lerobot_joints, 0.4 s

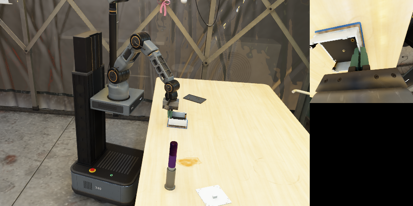R joints 19 28 110 0 42 60, 467 -145 812, 0 0 -100, -98 -18 0, 3. Torso joints 405. Base. Camera 825 -1710 1613, -26 87 -41, 95 30 5
{"j1.pos": 19.5, "j2.pos": 28.4, "j3.pos": 109.8, "j4.pos": -0.4, "j5.pos": 41.9, "j6.pos": 59.9, "grip.pos": 3, "t1.pos": 405.1, "forward.pos": 0.0, "left.pos": 0.0, "turn_left.pos": 0.0}

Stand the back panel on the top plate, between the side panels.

{"j1.pos": 19.7, "j2.pos": 28.4, "j3.pos": 109.8, "j4.pos": -0.2, "j5.pos": 41.9, "j6.pos": 59.5, "grip.pos": 12, "t1.pos": 405.0, "forward.pos": 0.0, "left.pos": 0.0, "turn_left.pos": 0.0}
